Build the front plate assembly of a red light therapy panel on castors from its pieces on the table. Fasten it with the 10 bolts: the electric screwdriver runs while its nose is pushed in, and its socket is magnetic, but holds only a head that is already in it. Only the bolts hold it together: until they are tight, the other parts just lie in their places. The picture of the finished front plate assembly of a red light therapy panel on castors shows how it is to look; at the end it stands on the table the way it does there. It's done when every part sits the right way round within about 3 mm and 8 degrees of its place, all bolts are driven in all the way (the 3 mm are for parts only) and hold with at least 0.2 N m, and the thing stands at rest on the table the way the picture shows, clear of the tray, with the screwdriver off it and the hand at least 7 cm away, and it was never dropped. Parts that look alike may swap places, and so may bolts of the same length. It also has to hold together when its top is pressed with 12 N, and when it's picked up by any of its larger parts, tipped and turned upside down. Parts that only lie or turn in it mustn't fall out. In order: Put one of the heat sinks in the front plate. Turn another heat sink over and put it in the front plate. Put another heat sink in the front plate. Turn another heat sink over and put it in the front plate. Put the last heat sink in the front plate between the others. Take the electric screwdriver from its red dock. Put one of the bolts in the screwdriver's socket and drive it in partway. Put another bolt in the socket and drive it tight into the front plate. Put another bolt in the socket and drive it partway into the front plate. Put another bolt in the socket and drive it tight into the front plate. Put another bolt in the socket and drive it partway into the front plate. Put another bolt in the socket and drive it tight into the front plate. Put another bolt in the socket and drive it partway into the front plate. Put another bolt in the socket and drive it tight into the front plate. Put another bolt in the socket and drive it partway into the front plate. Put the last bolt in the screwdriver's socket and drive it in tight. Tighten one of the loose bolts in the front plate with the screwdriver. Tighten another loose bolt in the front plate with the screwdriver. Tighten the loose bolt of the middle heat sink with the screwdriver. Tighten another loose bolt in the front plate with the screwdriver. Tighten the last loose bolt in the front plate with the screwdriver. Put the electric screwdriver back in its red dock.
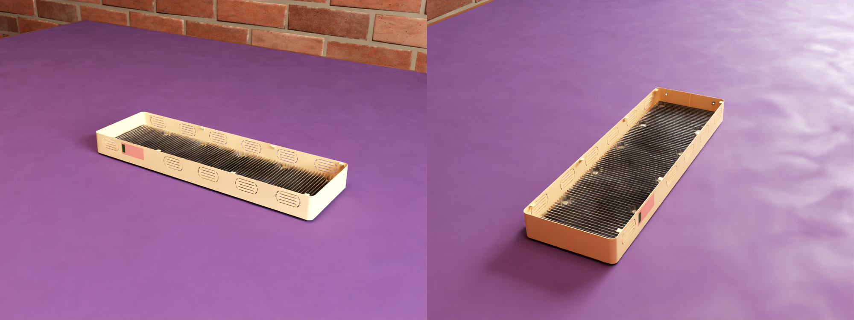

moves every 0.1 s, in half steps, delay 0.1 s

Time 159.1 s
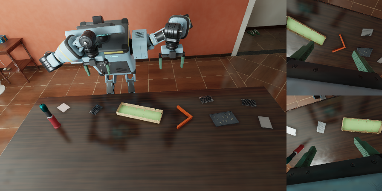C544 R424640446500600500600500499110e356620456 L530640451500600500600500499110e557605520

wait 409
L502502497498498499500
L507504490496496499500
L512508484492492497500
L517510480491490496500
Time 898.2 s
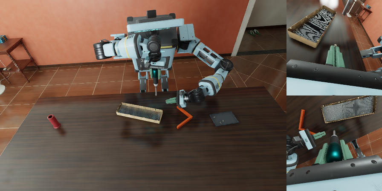C544 R509654446500600499404500527034e434612464 L525706445411539522518486597002e627673487

R547512499 L487492498484510526500
R540510499 L482496502491506513500
R529506501 L482498504
R517502500 L488500504
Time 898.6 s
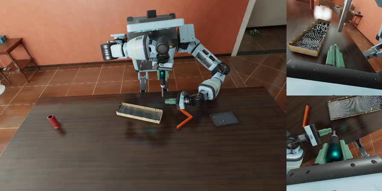C544 R519657445500600499404500527034e444613463 L522704444407526526527500596002e624680488

R507500500 L493500503500500500500
hold
hold
hold
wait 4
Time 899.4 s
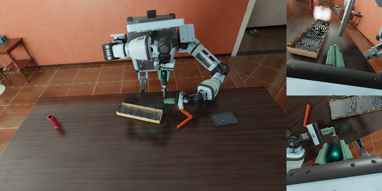C544 R520657445500600499404500527034e446613463 L521704445407526526527500596002e623681488

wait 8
R500500500500502500500
R501506496500514500500
R501516491500528500500
R502522494500536500500
R500522497500540500500
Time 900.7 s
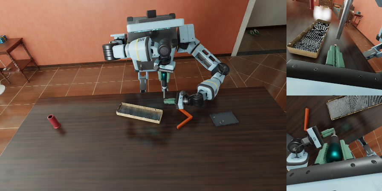C544 R521659444500600499409500540034e446614463 L521704445407526526527500596002e623681488

R499518502500538500500
R499512502500536500500 L500498500
R500506500500522500500
hold
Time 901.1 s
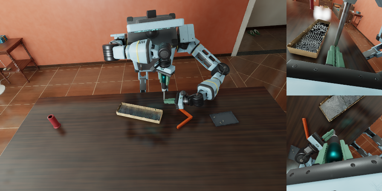C544 R520663444499600500423500564034e446614463 L521704445407526526527500596002e623681488

R502500501500488500500
R500500500500470500500
R500500500500450500500
R500500500500434500500
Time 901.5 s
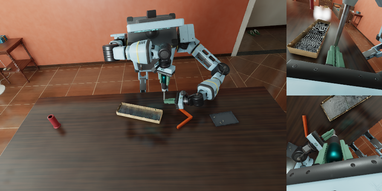C544 R521664444500600500414500552034e446615463 L521704445407527526527500596002e623681488

R500500500500428500500
R500500500500428500500
R500500500500428500500
R500500500498428499500e498506499
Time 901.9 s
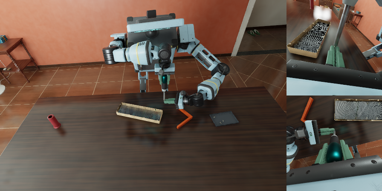C544 R521664444500600500400500500034e446618461 L521704445407527526527500596002e623681488

R502500501498428499500
R502498501500430500500
R502498501500446500500
R500498500500468500500
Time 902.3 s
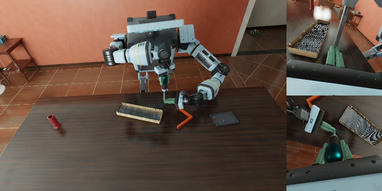C544 R521664444501600499414500449034e446620461 L521704444407526526527500596001e623681488

R500498500500510500500
R500498500500550500500
R500498500500568500500
R500498500500574500500
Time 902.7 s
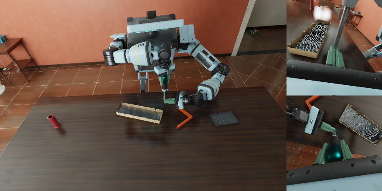C544 R521664444501600499407500464034e446620461 L521704445407526526527500596001e623681488

R500498500500574500500
R500500500500572500500
R499498502500572500500
R499498502500572500500
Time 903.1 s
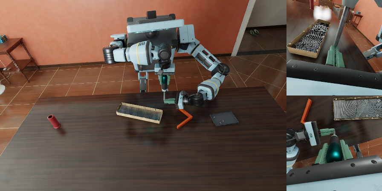C544 R521664444500600500402500519034e446618462 L521704445407526526527500596002e623681488

R499498502500564500500
R500498500500552500500
R500496500
R500496500500500500500
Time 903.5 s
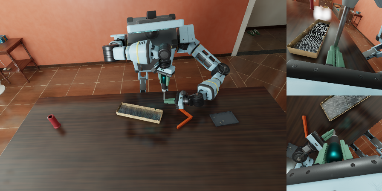C544 R521664444500600500419500559034e446616463 L521704445407526526527500596002e623681488

R500496500
hold
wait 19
R502496501
L500502500500500500515
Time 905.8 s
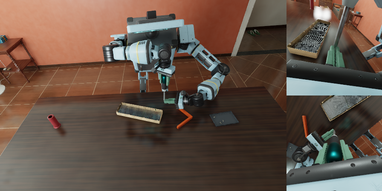C544 R521664444500600500418500557034e446616463 L521704445407526526527500596002e623681488

L500502500500500500508
R500496500
hold
hold
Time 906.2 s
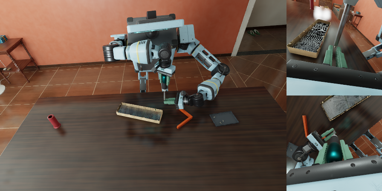C544 R521664444500600499418500557034e446616463 L521704445407526526527499596010e623681488

hold
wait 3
R500494500
R500490500
R500484500
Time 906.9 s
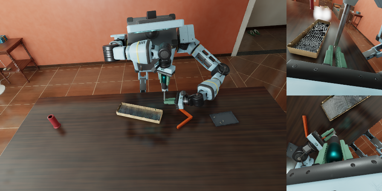C544 R521663444500600500418500557034e446615463 L521704444407526526527500596010e623681488

R499484502
R499488502
R498490499
R495490497500498500500
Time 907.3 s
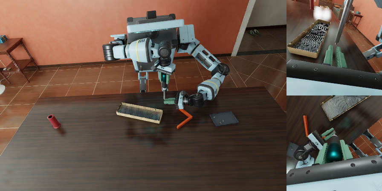C544 R521661444500600500418500557034e446614463 L521704445407526526527500596010e623681488

R486492492500496500500 L496500499500500497500
R472496485500492500500e476494500 L487500494497500493500
R456502476500488500500 L474502484496500488500
R439508464500486500500 L459506476495500479500
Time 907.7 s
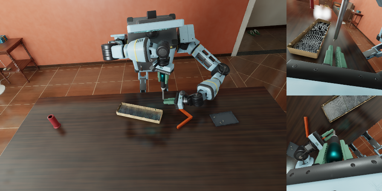C544 R517660442500600500416500554034e443614463 L520704444408528526527500596010e622680487

R430516458500482500500 L444510468492500473500
R424516456500480500500 L433506460490500466500
R421518456500480500500 L431506456489500463500
R425520454499480502500 L434508455489500463500
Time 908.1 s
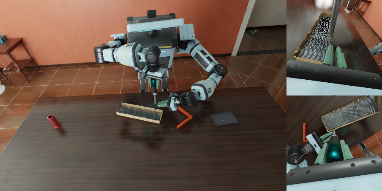C544 R503663434500600499409500542034e431617463 L508706437415547524527499596010e612674475

R434520458499482502500 L444514461490498469500e428452449
R444522465500486500500 L458518470493498475500
R460526477500490500500 L474522482494500484500
R475526487500494500500 L487524491496500492500
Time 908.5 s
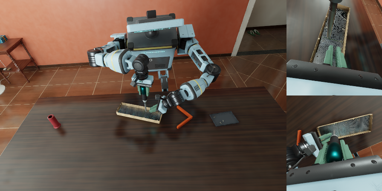C544 R488668425500600499405500530034e421622463 L496709429429567520527499596010e596665464

R487522494 L497526498
R495516497 L500520500
R498510499 L499510502500500500500
R500504500
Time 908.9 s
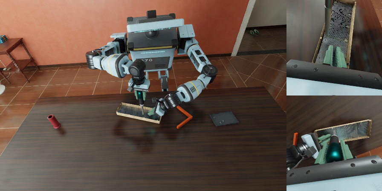C544 R484673423500600499404500527034e418625463 L494714427431570519527500596010e593666463

hold
R502498501500498500500 L500500500
hold
hold
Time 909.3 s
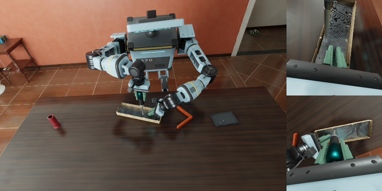C544 R484674422500600499404500527034e418626463 L494714428432570519527500596010e592666463

hold
hold
hold
hold
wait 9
